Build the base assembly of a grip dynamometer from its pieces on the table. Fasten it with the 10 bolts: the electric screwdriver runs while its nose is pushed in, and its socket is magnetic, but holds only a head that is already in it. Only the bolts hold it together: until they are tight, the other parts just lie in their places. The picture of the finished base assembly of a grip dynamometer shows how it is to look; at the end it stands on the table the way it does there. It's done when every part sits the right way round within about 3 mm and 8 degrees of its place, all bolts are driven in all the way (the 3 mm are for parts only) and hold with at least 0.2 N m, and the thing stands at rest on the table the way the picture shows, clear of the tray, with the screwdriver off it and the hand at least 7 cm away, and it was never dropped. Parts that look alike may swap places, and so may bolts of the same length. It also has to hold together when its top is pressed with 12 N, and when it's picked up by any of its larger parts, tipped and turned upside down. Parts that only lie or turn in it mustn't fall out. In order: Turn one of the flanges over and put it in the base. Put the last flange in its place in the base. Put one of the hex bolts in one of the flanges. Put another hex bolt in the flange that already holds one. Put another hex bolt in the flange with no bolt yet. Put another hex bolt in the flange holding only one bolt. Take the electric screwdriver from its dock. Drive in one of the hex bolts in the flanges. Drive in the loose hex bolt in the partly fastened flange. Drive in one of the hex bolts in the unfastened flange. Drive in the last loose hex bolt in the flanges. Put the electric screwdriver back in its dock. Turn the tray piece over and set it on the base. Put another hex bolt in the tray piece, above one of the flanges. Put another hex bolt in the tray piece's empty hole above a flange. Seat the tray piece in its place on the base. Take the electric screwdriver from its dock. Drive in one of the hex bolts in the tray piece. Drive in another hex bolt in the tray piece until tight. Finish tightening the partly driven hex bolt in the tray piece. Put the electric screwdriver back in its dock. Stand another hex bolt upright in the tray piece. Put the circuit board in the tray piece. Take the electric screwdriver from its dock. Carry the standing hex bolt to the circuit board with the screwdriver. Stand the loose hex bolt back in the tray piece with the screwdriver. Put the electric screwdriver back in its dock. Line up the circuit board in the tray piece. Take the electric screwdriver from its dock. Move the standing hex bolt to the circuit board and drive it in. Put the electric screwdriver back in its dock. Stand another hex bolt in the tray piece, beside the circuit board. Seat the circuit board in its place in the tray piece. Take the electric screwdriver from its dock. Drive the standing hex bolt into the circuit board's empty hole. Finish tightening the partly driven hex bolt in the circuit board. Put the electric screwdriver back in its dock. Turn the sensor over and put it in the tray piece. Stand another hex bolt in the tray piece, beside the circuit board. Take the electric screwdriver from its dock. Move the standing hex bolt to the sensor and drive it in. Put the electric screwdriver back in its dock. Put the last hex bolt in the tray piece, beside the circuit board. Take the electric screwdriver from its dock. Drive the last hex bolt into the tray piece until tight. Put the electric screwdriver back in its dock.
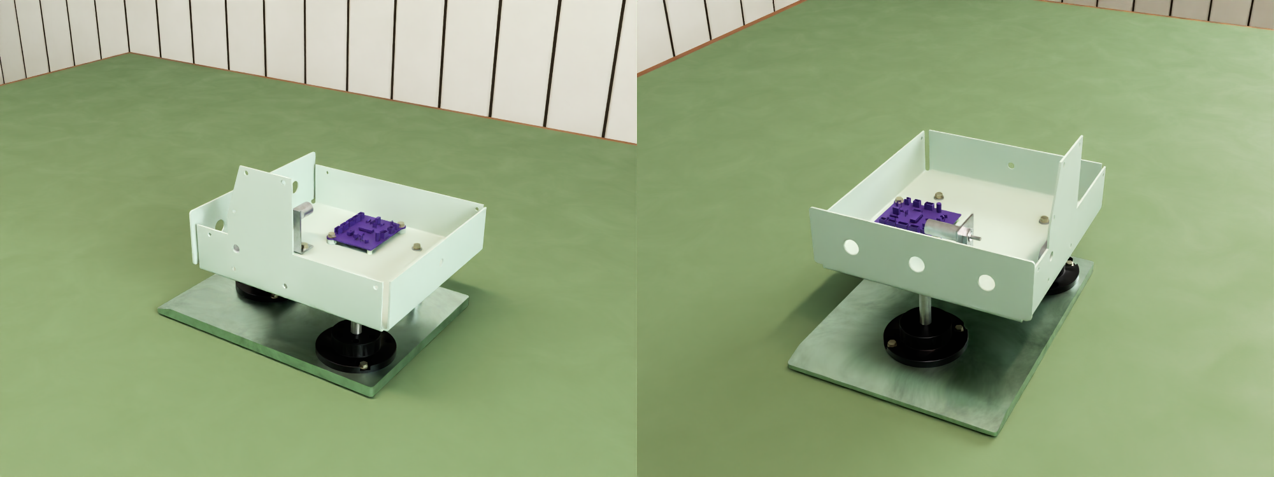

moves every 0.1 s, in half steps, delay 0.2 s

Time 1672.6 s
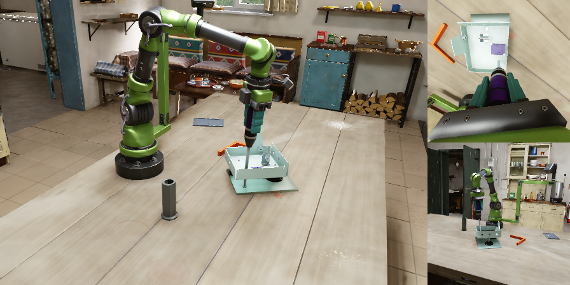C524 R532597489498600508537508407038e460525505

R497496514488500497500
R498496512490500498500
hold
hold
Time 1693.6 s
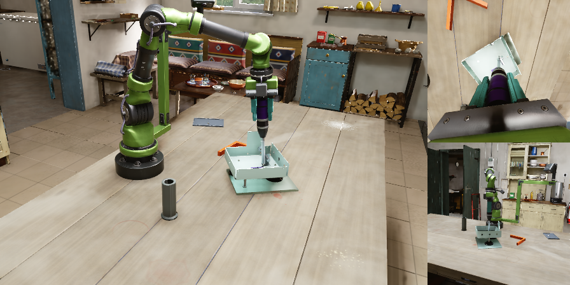C524 R543597508512599500598488485038e460525506

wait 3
R500498500
R500500500
R500502500
hold
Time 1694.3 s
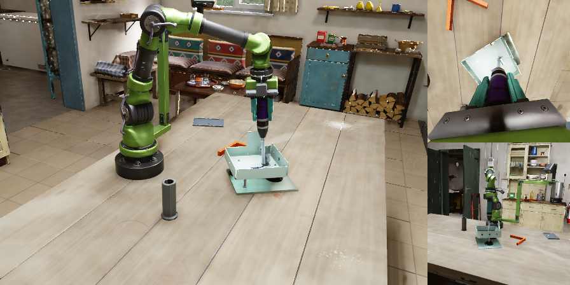C524 R543597508512599500598488485038e460525506

R500500500
R500500500
hold
R500500500
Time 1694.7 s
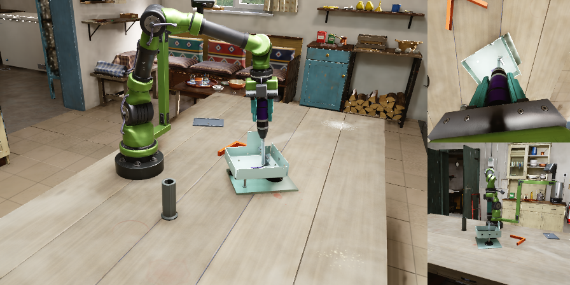C524 R543597508512599500598489485038e460525506

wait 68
R500502500
R500506500
hold
R499506498
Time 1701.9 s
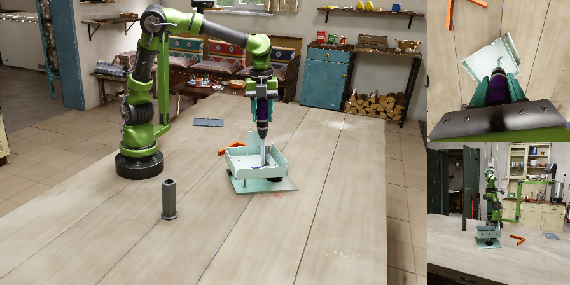C524 R543598508512599500598488485038e460525506

hold
hold
R500504500
hold
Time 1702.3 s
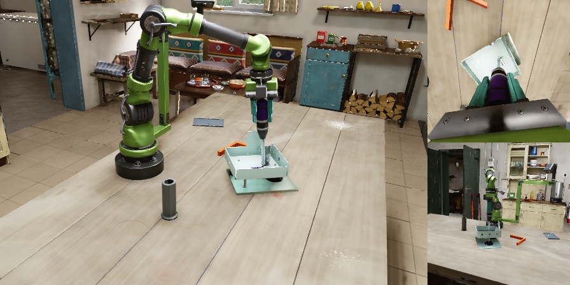C524 R543598508512599500598488485038e460525506

hold
hold
hold
hold
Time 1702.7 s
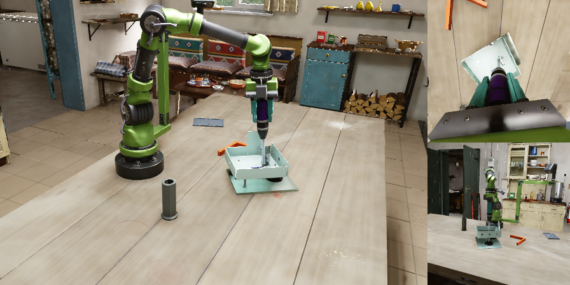C524 R543598508512599500598488485038e460525506

hold
hold
hold
hold
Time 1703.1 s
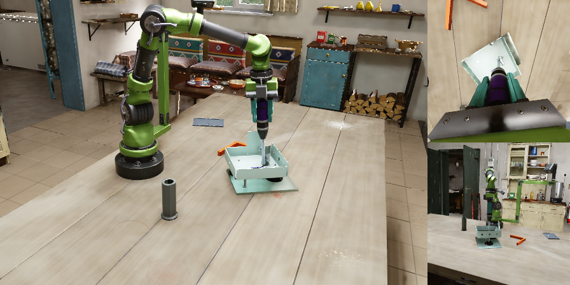C524 R543598508512599500598488485038e460525506

hold
hold
hold
hold
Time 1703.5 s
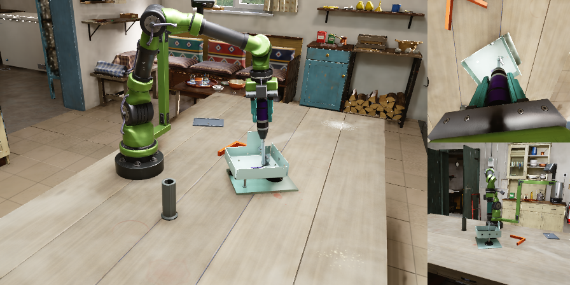C524 R543598508512599500598488485038e460525506

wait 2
R500500500
R500496500
hold
R500498500
hold
